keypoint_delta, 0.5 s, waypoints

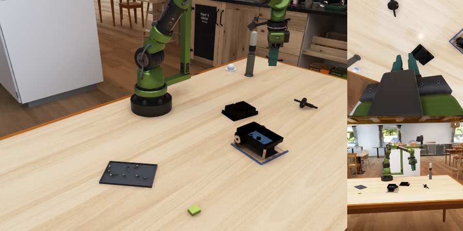R 376 352 1078, 7 99 8, -21 9 -97, 19. Camera 553, 0 48 88, 100 0 0

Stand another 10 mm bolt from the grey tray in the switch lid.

R420541354481508446444491466
